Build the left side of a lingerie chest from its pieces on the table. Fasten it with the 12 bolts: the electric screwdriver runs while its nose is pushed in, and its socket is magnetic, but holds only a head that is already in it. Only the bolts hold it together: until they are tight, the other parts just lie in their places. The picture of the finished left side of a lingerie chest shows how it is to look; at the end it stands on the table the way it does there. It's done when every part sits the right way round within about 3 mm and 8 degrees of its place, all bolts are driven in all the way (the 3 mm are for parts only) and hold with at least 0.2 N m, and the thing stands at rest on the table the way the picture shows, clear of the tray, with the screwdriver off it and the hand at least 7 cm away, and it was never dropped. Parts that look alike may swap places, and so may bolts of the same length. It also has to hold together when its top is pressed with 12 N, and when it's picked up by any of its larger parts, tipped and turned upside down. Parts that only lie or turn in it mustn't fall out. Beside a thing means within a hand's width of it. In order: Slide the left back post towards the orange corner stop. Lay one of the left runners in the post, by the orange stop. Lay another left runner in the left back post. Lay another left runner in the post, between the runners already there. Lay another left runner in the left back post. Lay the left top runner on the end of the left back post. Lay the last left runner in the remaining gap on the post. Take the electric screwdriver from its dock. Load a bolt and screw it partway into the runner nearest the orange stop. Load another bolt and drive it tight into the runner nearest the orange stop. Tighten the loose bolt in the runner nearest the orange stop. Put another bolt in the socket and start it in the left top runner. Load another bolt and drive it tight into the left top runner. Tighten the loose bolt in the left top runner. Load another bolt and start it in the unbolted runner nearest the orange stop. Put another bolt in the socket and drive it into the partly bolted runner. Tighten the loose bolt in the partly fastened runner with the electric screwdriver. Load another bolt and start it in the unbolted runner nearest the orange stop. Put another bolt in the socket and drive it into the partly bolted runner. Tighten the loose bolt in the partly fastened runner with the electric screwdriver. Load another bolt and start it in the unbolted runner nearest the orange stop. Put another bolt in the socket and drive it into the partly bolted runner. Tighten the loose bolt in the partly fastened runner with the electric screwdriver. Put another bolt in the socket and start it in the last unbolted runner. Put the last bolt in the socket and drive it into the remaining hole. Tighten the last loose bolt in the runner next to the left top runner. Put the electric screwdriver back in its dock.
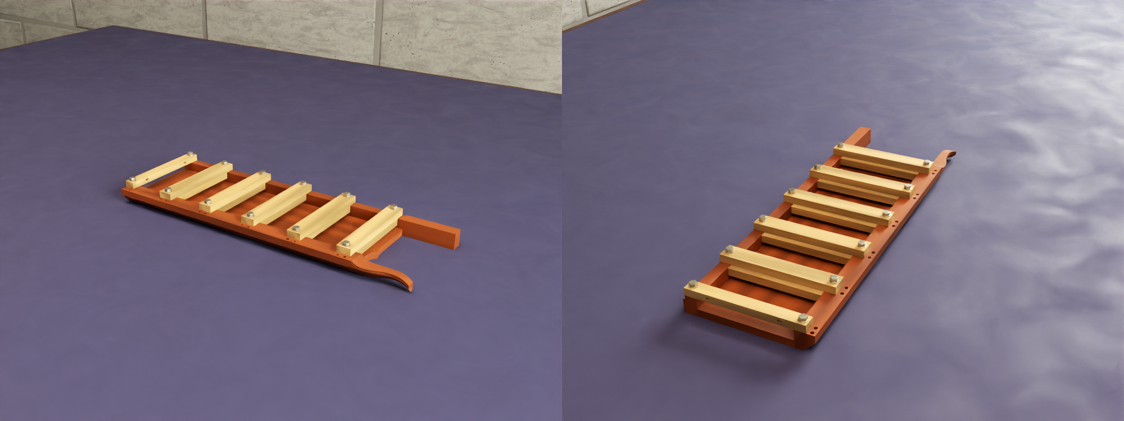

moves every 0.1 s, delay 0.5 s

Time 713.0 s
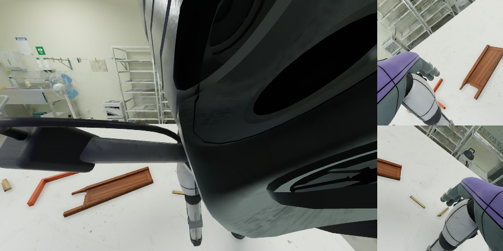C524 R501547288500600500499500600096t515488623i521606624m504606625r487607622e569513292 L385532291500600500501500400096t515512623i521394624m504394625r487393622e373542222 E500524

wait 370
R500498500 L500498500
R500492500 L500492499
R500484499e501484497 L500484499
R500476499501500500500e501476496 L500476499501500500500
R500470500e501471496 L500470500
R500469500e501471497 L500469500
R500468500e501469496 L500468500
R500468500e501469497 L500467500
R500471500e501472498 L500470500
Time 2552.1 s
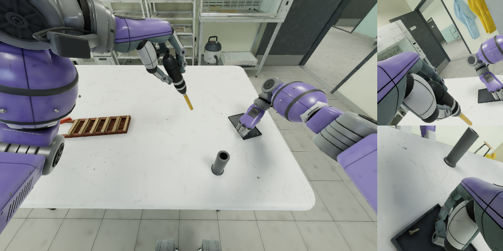C550 R564619336497600497423496436000t517537607i519553608m506544574r490540566e586555287 L491536322536590525435543438022t515475625i523438625m506439626r490457556e413562284 E500550

R501505501
R502503501m500500497r500500497
R501501501t500503498i500496499m500500497r500500497
R501498501t500503499i501497499m500500497
R501495501m500500497r500500497e504494499
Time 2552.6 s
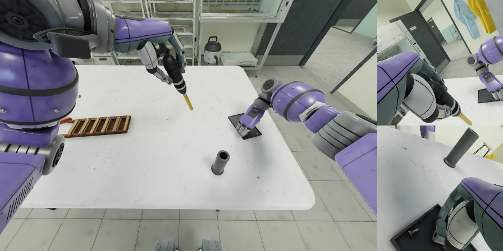C550 R566615336496600497424495435000t518539606i519552607m506544573r490540566e588551288 L494532321535590525435543437022t515475625i523438625m506439626r490457556e416558282 E500550

R501491500m500500497r500501498
R500490500t500504498i500496498
Ri500495498m500501498r500501498
Rt500505497m500501498r500501498 Lm500511495
Ri501495497m500501498r500501498
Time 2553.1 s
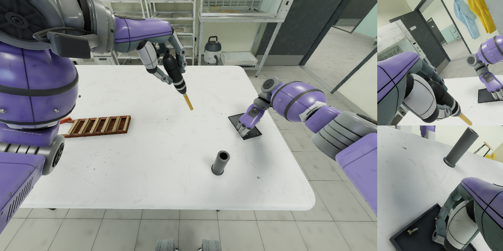C550 R564619337497600497423496436000t518539606i519552607m507544569r490540561e585555287 L492537322536590525435543438022t515475625i523438625m506439626r490457556e413562284 E500550

Rm500500498r500501498
hold
Rt500503498i501496497r500501499
Ri501497498
Rt500502499m500500501r500500501
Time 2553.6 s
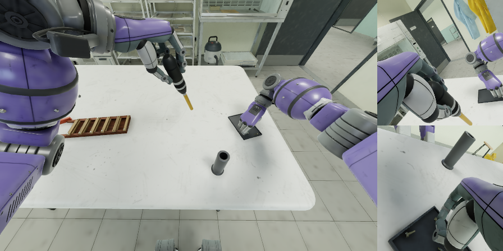C550 R564616337497600497423496436000t518539606i519551608m507545565r490542558e587553287 L492537322536590525435543438022t515475625i523438625m506439626r490457556e413562284 E500550

Rm500500502r500499502
Ri500498498m500499503r500499503
Ri500498499m500499503r500499503
Rt500501500m500499503
Rr500499502
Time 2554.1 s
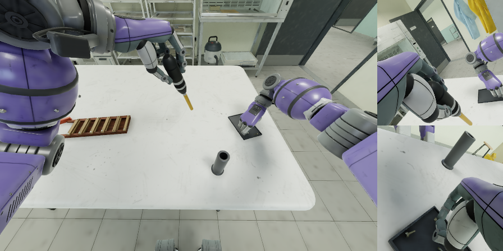C550 R564616337497600497423496436000t518539606i520551608m507545563r490543556e587553287 L492537322536590525435543438022t515475625i523438625m506439626r490457556e413562284 E500550

Rm500500502
hold
Rr500500501
Rm500500501
hold
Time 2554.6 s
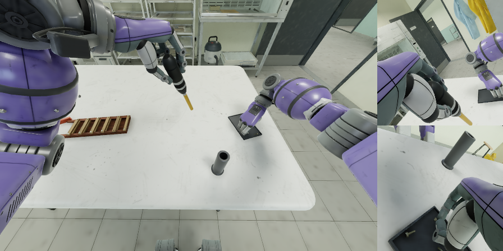C550 R564616337497600497423496436000t518539606i519551608m507543568r490541560e587553287 L492537322536590525435543438022t515475625i523438625m506439626r490457556e413562284 E500550

hold
hold
hold
hold
hold
hold
Rr500500501
hold
hold
hold
hold
Rm500500501
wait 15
R500495500499501500500
R500489500498503501500
R499483501496506502500
R497482501493509502500
R493482502491512503500
R490484502491514503500 Lt501478493
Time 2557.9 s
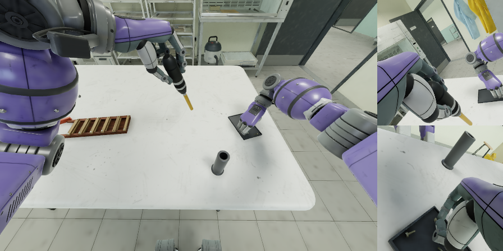C550 R564616337497600497423496436000t518539606i519551608m507543570r490541562e587553287 L492537322536590525435543438022t515475625i523438625m506439626r490457556e413562284 E500550

R489486502491514503500
R488486502490513504500
R486487502490513504500
R486487502490514504500
R487488501490514503500
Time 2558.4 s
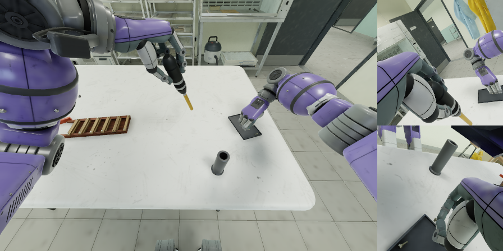C550 R563608337493599489416488447000t518539606i519551608m507543570r490541562e587551288 L491537322536590525435543438022t515475625i523438625m506439626r490457556e413562284 E500550

R487489500491514504500
R486490500491513504500
R485490500491513504500
R484491499490513503500e509503492
R485491498490514504500
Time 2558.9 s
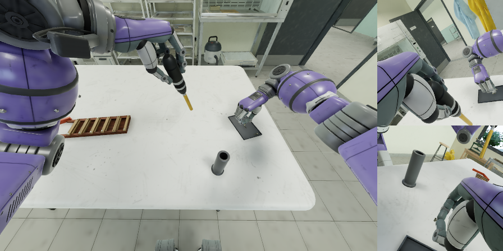C549 R553598337482595474407475475000t518539607i519551608m507543570r490541562e583549288 L490534322536590525435543438022t515475624i523438625m506439626r490457556e411560283 E500550

R485491499491514504500
R484492500491514504500
R483492501490514504500
R483492502490514504500
R482492501491514504500
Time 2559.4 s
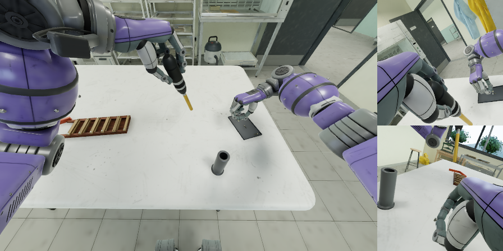C550 R547595337469588464405468502000t518539607i519551608m507543570r490541562e590554285 L491537322536590525435543438022t515475624i523438625m506439626r490457556e413562284 E500550

R481493500491514504500
R481494499490514504500
R482494498490514504500
R482493498491514504500e511502488
R482492498491513504500 Le503502500
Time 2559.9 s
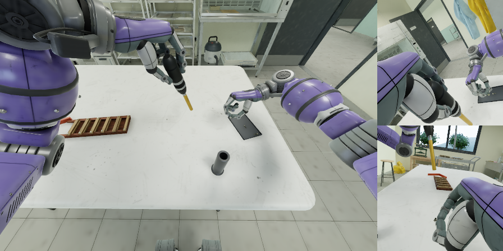C550 R540586337454579459412464530000t518539607i519551608m507543570r490541562e597553280 L494532321535590525435543437022t515475624i523438625m506439626r490457556e416558282 E500550

R481494498491514504500
R481496498491514504500
R481495498491514504500
R481495498490513503500
R481496497490513503500
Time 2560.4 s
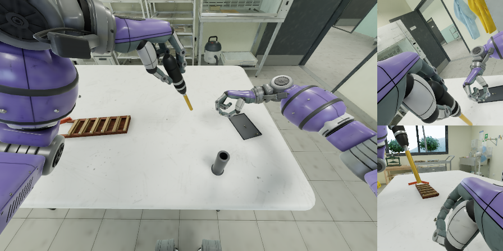C550 R529582336439569460424466556000t518539607i519551608m507543570r490541562e602555274 L494532321535590525435543437022t515475624i523438625m506439626r490457556e416558281 E500550

R480496497491514504500
R480497495491513503500
R481497494492512503500
R483498494493510503500e505491500
R485499494494509503500
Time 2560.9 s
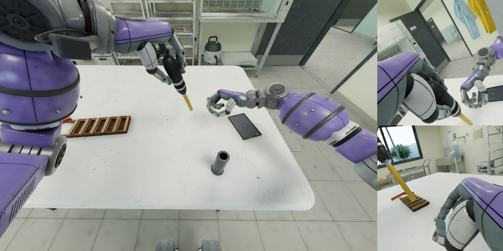C550 R519579335427558465442474578000t518539607i519551608m507543570r490541562e605556270 L494533321535590525435543437022t515475624i523438625m506439626r490457556e417559282 E500550

R486499495
R487499495499502500500
R491499497
hold
hold
